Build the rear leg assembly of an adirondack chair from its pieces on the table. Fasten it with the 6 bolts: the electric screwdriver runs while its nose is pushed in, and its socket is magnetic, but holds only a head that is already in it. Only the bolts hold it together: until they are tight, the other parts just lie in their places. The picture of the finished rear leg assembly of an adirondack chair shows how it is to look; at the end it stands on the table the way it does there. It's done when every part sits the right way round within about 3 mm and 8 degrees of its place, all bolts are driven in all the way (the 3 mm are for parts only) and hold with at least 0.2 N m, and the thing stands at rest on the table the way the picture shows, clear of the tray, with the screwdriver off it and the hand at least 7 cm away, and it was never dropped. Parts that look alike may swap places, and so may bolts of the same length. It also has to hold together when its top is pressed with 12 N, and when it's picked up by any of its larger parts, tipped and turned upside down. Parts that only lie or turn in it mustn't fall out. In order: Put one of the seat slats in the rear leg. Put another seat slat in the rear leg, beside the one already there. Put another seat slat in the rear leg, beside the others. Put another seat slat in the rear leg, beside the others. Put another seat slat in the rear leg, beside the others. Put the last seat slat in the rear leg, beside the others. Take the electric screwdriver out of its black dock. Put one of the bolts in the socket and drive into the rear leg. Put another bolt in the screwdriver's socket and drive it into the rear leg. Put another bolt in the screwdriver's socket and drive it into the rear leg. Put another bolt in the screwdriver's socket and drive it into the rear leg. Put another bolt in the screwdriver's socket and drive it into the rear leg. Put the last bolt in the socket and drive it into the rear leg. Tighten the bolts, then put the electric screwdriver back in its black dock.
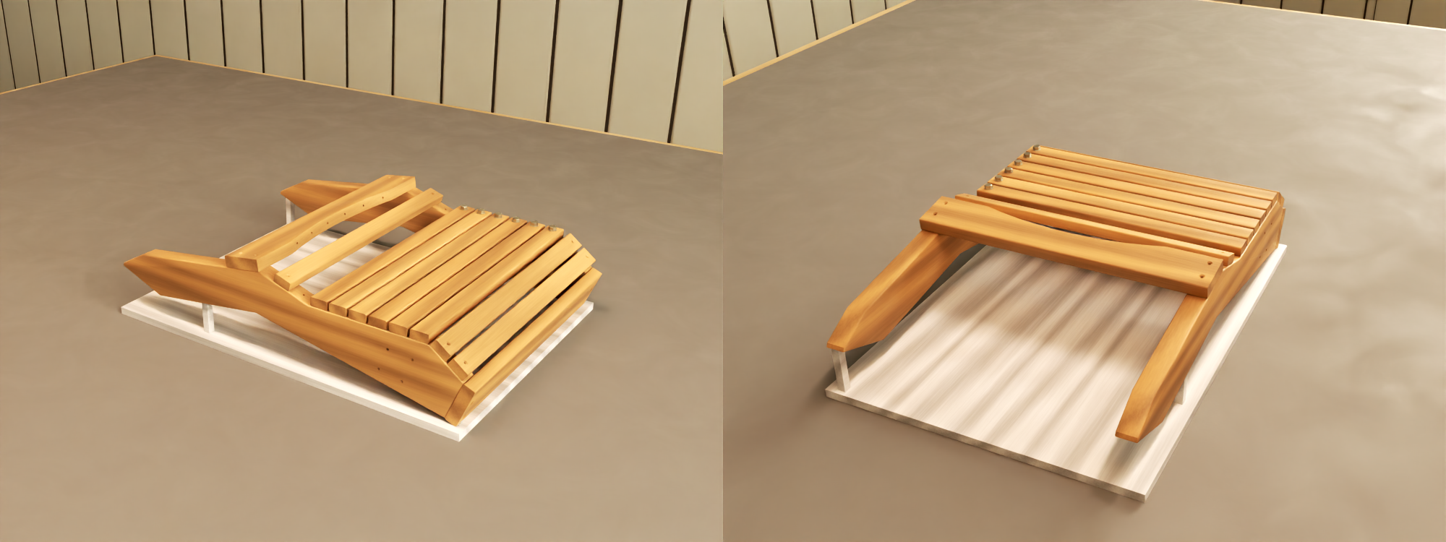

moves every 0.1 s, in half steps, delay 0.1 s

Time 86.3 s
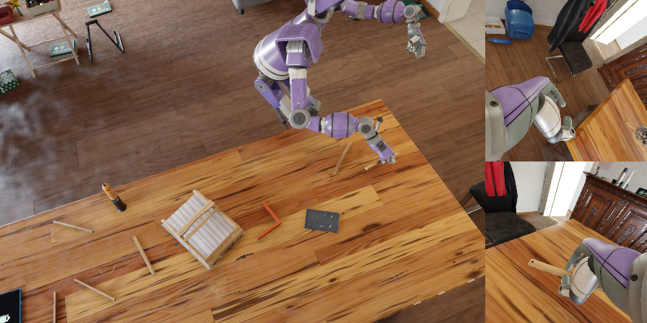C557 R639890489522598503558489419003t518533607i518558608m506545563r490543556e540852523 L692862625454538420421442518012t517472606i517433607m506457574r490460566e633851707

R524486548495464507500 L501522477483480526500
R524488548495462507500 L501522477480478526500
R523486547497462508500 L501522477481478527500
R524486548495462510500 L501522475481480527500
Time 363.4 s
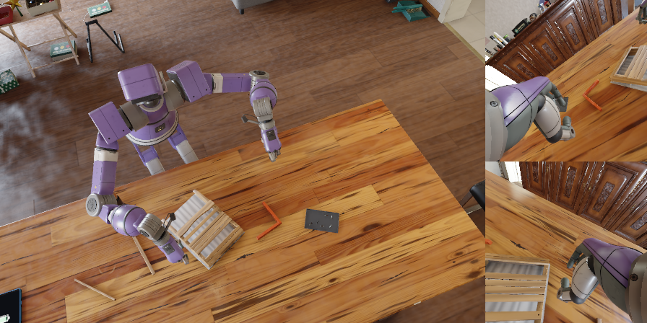C557 R409869374514595527541519411013t517528606i517567608m507543574r490541566e328842417 L503842469500600500466500594012t517472606i518433608m506457574r490460566e494826559

R406468466491524511500
R404470468491524511500
R404472468491524511500
R404470468490526509500
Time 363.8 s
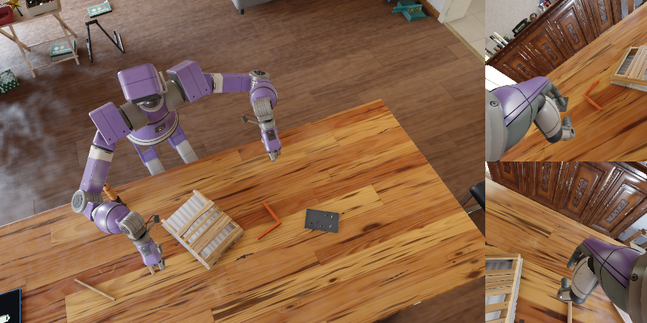C557 R392864368512598519526515405013t517528606i517567608m507543574r490541566e319838417 L503842469500600500466500594012t517472606i518433608m506457574r490460566e494826559

R404468468490526509500
R404468468491524511500
R404470468491524511500e451460511
R403468466491526511500
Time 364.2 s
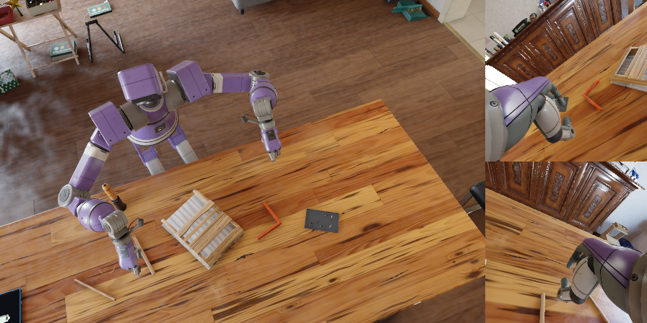C557 R372858361508599510508509401013t517528606i517567608m507543574r490541566e307832420 L503842469500600500466500594012t517472606i518433608m506457574r490460566e494826559

R403468466488526511500
R411472469491522511500
R426476474492518509500
R449484481494514505500
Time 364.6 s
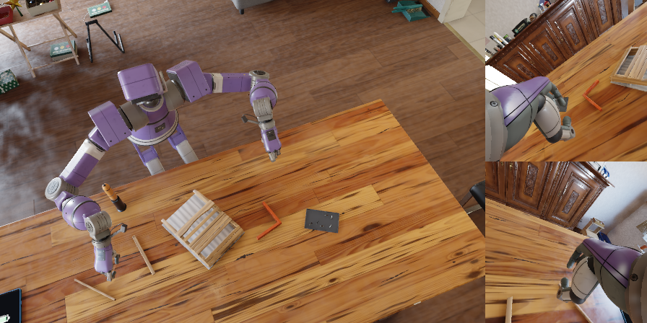C557 R353851354502600502490502401013t517528606i517567608m507543574r490541566e298824423 L503842469500600500466500594012t517472606i518433608m506457574r490460566e494826559

R474492491497508503500
hold
hold
hold
hold
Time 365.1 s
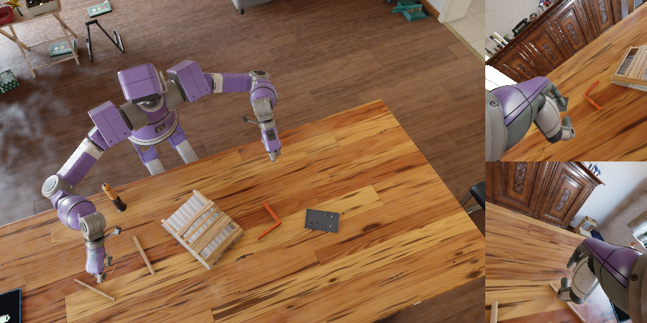C557 R348850352500600500485500401013t517528606i517567608m507543574r490541566e296822424 L503842469500600500466500594012t517472606i518433608m506457574r490460566e494826559

B499499497
B495497485
B489493467
B483490450
B479487439
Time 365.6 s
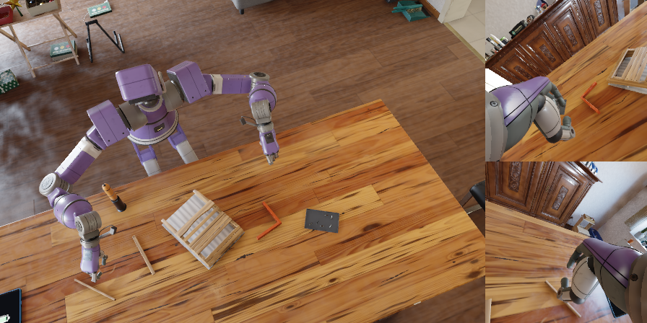C557 R335850355500600500479500402013t517528606i517567608m507543574r490541566e284822432 L497843462500600500472500596012t517472606i518433608m506457574r490460566e492826551

B479487436
B481488441
B485491454
B491495472
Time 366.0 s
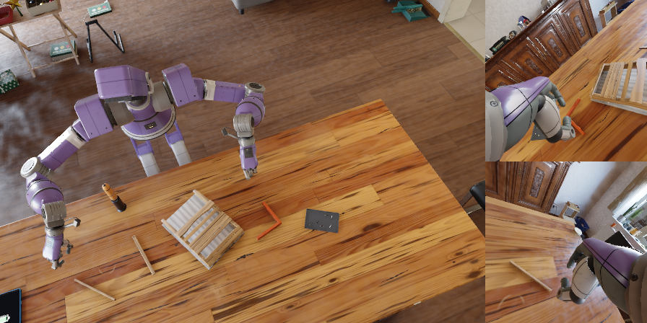C557 R300850367500600500465500407013t517528606i517567608m507543574r490541566e265822448 L477842447500600500487500599012t517472606i518433608m506457574r490460566e488826538

hold
hold
hold
hold
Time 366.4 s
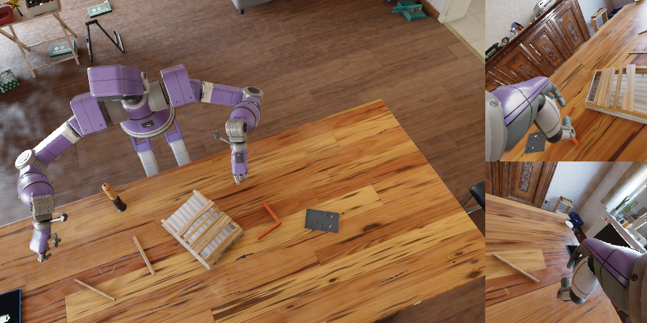C557 R291850372500600500460500408013t517528606i517567608m507543574r490541566e259822455 L471842443500600500492500600012t517472606i518433608m506457574r490460566e486826533

hold
hold
hold
hold
hold
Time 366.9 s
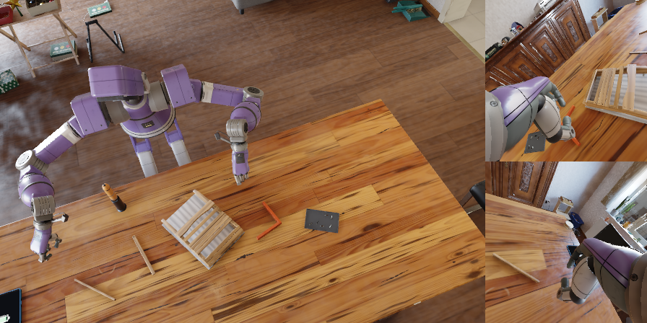C557 R291850371500600500460500408013t517528606i517567608m507543574r490541566e259822455 L471842443500600500492500600012t517472606i518433608m506457574r490460566e486826533

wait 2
R500502500
R500514500
R500532500
R501558501
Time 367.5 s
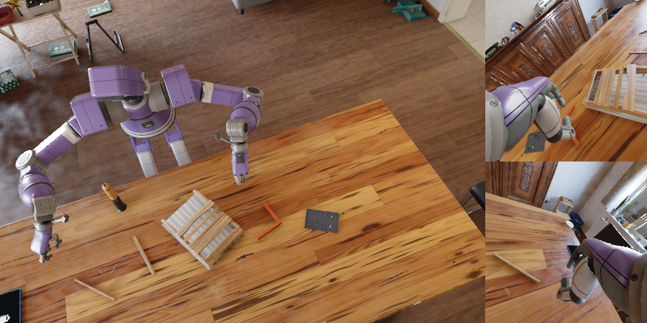C557 R291852372500600500460500408013t517528606i517567608m507543574r490541566e259822455 L471842443500600500492500600012t517472606i518433608m506457574r490460566e486826533

R501578501
R500590500
R501592499
R501594499
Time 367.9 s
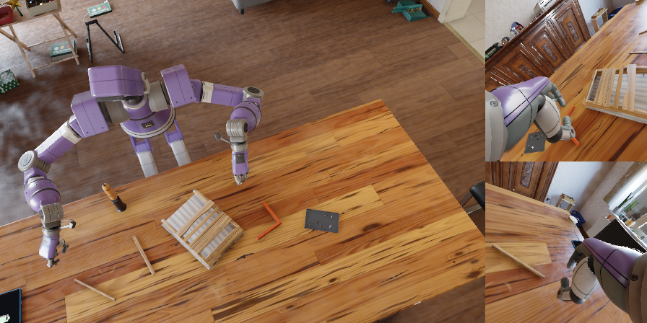C557 R291868372500600500460500408013t517528606i517567608m507543574r490541566e259825457 L471842443500600500492500600012t517472606i518433608m506457574r490460566e486826533

R500590500
R500574500
R500558500
R500532500
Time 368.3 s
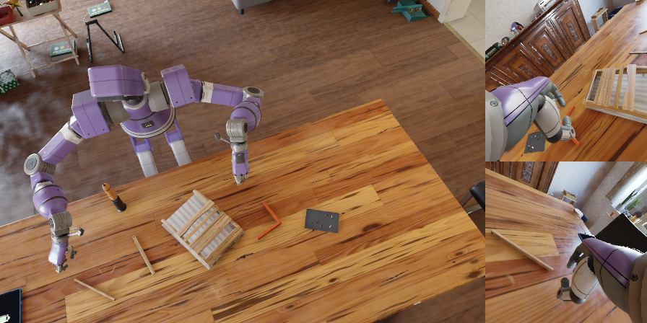C557 R291885371500600500460500408013t517528606i517567608m507543574r490541566e261832459 L471842443500600500492500600012t517472606i518433608m506457574r490460566e486826533

R500514500
hold
hold
hold
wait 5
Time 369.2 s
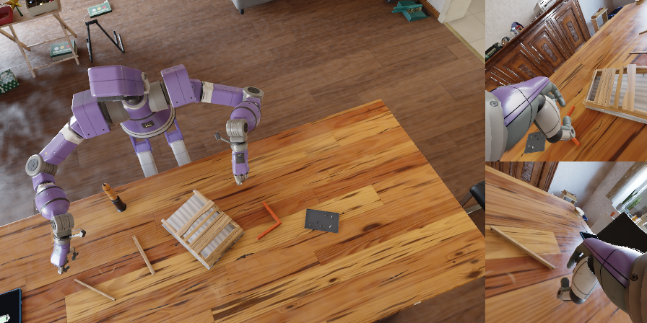C557 R291887371500600500460500408013t517528606i517567608m507543574r490541566e261834459 L471842443500600500492500600012t517472606i518433608m506457574r490460566e486826533

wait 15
R505504493497500497500
R517512480495500491500
R532522464491500481500
R547534447487500474500e537536481
R555542435485500468500
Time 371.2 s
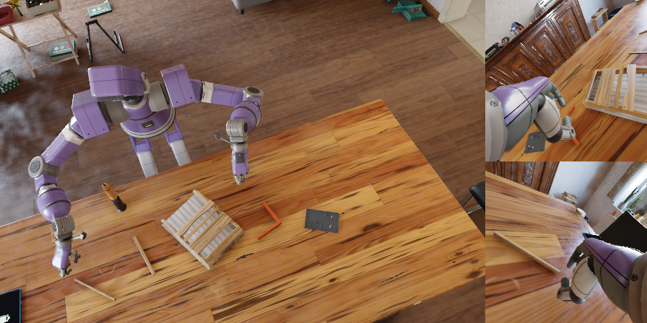C557 R295890367507600497460500408013t517528606i517567608m507543574r490541566e264837458 L471842444500600500492500600012t517472606i518433608m506457574r490460566e486826533

R558546430484500466500
R555546432485502468500
R549544440486502472500
R539542454489502478500
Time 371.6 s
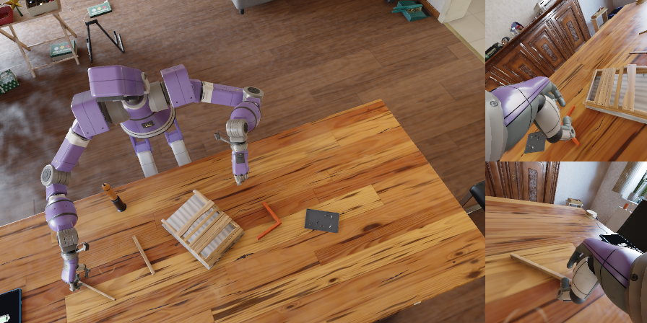C557 R307898354528595488460500408013t517528606i517567608m507543574r490541566e275846453 L471842443500600500492500600012t517472606i518433608m506457574r490460566e486826533

R521536476492502488500
R509530492495500494500
R501526499
R500520500
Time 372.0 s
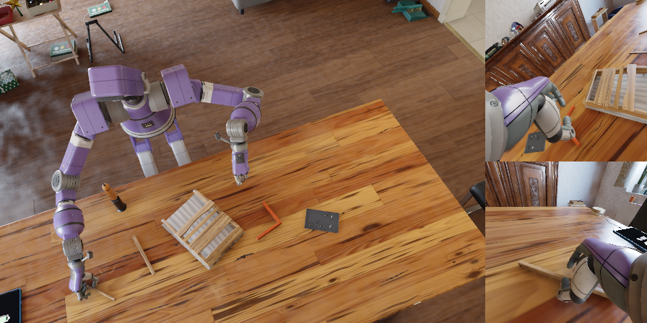C557 R313906347539591482460499408013t517528606i517567608m507543574r490541566e284851450 L471842443500600500492500600012t517472606i518433608m506457574r490460566e486826533

hold
R500504500
hold
Rr500499501
R500502500
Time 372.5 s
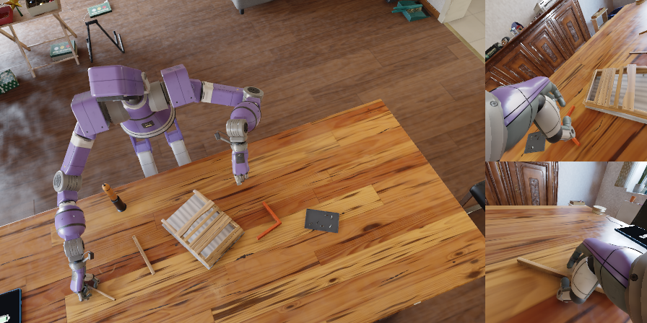C557 R312908347538591482460499409012t517528606i517567608m507543574r490540565e284851450 L471842443500600500492500600012t517472606i518433608m506457574r490460566e486826533

R500502497
R499504496t500499500
R498502491501502501500
R496502490
R497498487
